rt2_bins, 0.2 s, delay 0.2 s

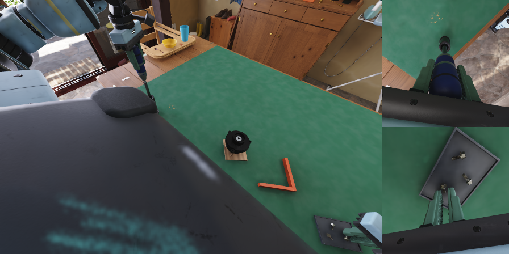R 487 -335 21, 0 1 -100, 19 98 1, 10. L 366 546 283, 4 -5 -100, -86 -51 -1, 37. Head 45 55. Camera 152 51 569, 41 41 -82, 71 -71 0

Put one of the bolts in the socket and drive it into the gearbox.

0 128 128 128 128 128 128 231 128 128 128 128 128 128 193 128 128
